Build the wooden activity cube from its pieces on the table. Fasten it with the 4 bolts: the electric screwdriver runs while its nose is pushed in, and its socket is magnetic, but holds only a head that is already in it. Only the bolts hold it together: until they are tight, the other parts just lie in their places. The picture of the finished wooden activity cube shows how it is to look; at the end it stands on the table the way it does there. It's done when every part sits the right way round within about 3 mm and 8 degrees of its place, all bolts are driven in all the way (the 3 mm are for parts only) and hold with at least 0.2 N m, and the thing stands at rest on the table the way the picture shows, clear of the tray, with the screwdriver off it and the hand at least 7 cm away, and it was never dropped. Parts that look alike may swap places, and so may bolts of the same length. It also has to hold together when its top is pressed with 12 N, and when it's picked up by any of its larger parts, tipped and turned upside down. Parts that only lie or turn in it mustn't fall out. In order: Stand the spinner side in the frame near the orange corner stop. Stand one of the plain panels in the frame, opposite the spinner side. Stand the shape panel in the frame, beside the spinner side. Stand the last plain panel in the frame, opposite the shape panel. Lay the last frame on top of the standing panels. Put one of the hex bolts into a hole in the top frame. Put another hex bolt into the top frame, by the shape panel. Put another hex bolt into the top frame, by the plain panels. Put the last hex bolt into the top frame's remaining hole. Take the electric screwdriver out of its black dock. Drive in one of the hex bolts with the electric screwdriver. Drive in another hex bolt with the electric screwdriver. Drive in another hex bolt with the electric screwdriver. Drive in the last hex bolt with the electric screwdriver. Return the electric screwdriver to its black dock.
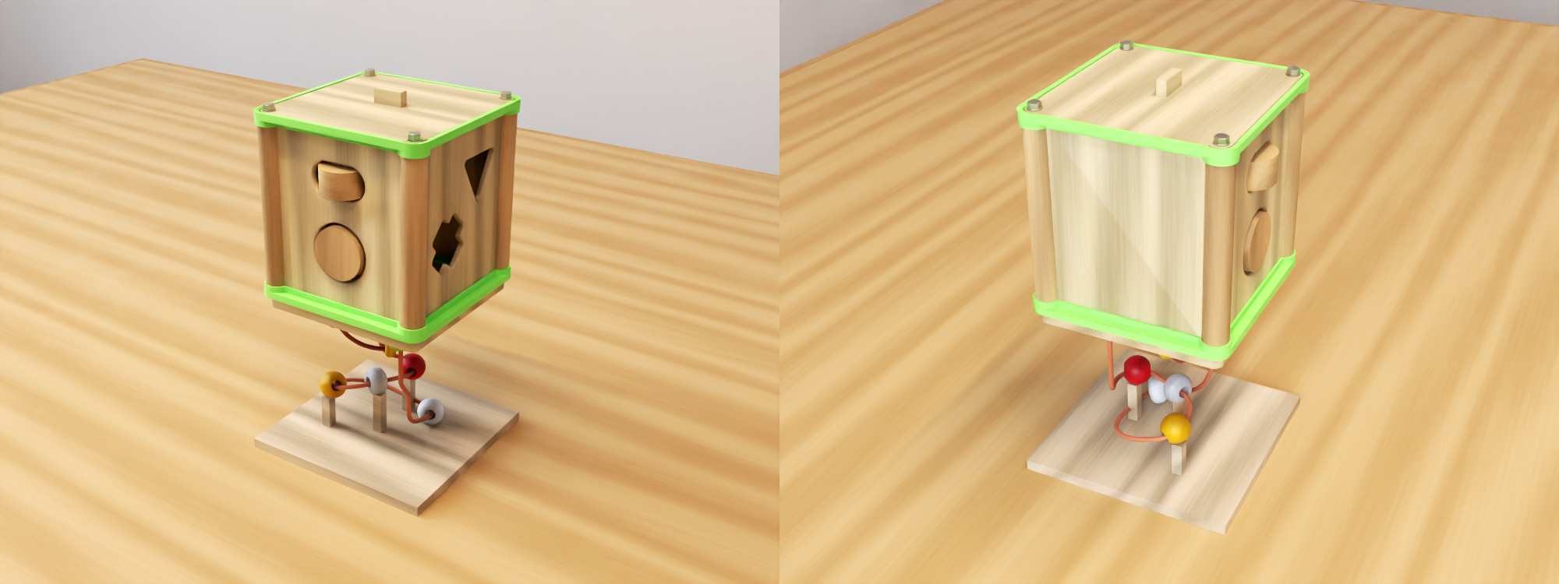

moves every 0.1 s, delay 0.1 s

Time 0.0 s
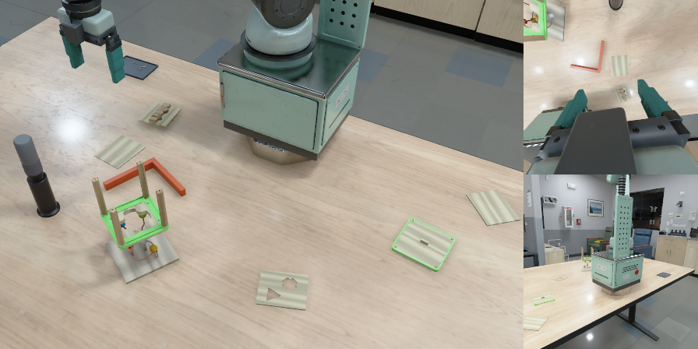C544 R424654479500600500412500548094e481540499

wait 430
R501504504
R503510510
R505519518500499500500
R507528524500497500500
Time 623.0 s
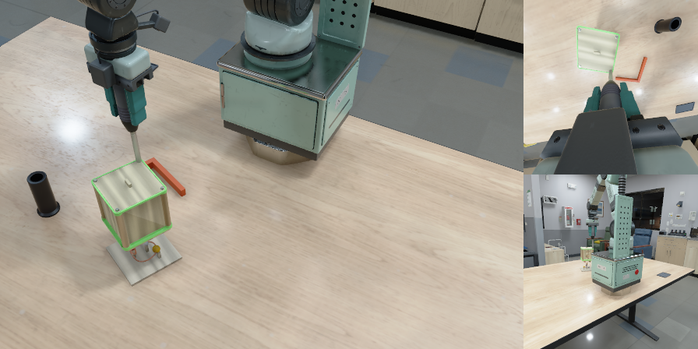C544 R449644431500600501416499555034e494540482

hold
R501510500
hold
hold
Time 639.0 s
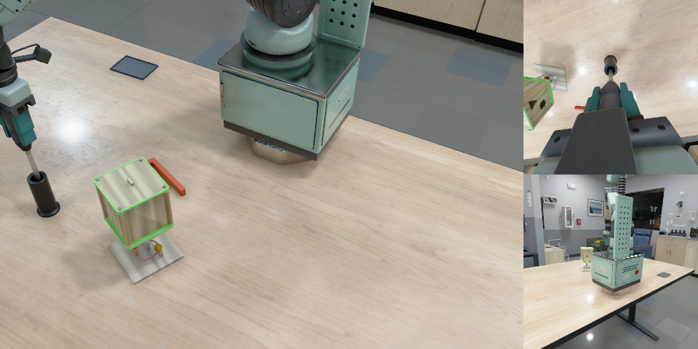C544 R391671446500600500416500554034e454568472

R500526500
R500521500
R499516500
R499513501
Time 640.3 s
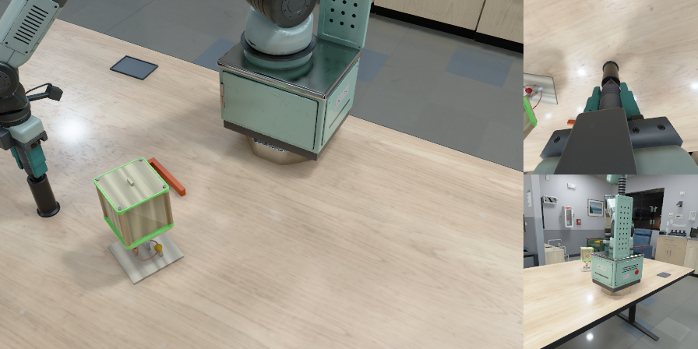C544 R391690447500600500416500554034e448577469

hold
hold
R500501501500500500518
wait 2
R501500500
R501497500
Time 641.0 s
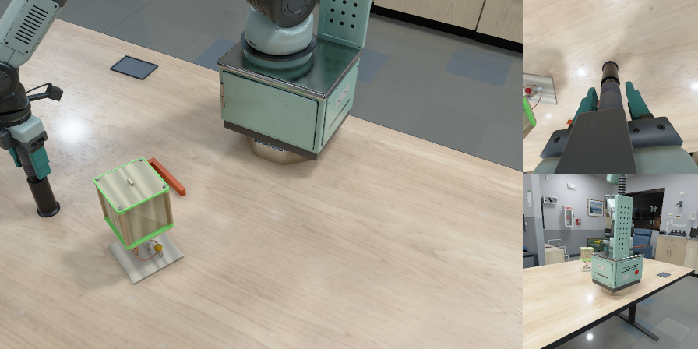C544 R391690447500600500416500554052e448577469

R500489500
R500478500
R499465500
R499456500
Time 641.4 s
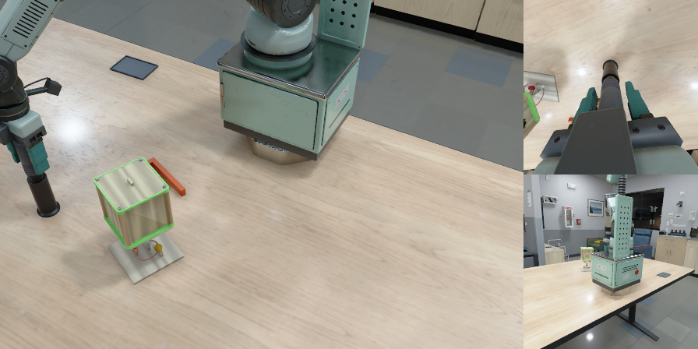C544 R391686447500600500416500554052e449574470

R499455500
R499460500
R500470499
R500480499
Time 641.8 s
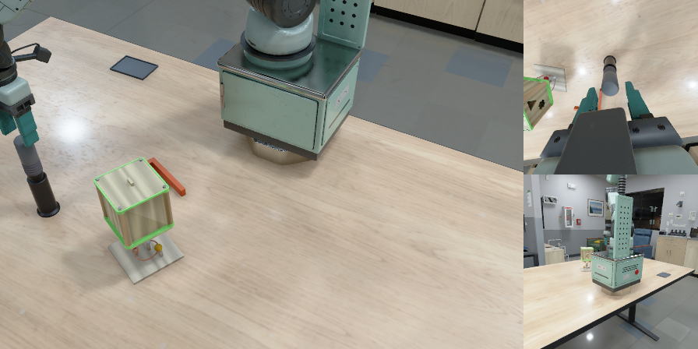C544 R391667447500600500416500554052e455566473

R500491499
hold
hold
hold
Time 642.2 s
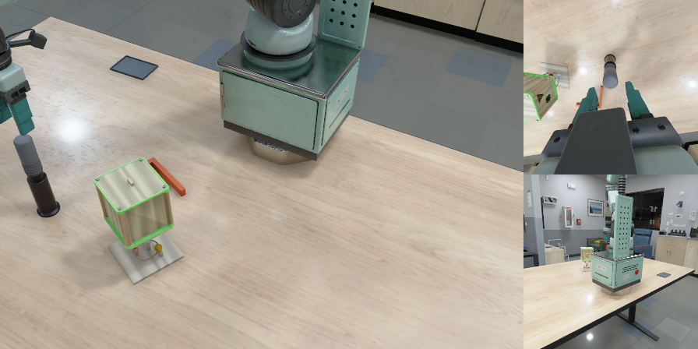C544 R391662447500600500416500554052e457564474

hold
hold
hold
hold
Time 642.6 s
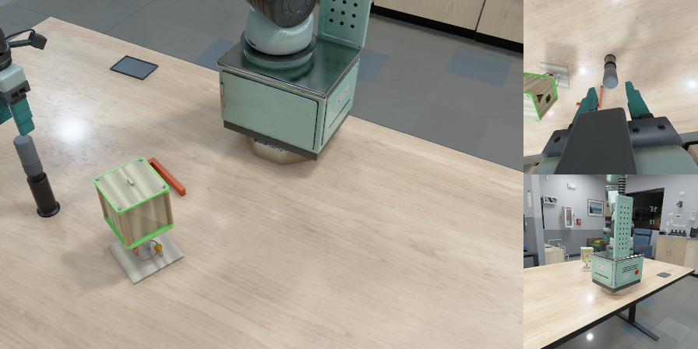C544 R391662447500600500416500554052e457564474

hold
hold
hold
hold
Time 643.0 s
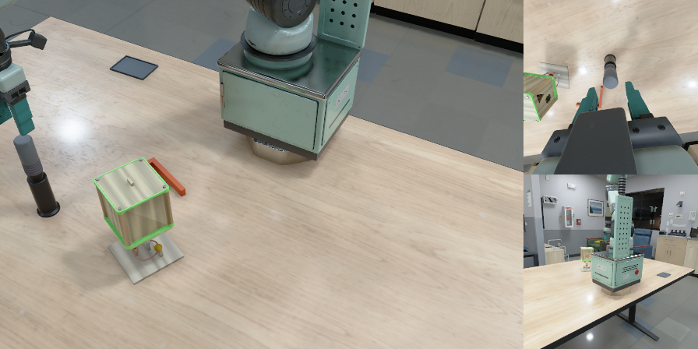C544 R391662447500600500416500554052e457564474

done
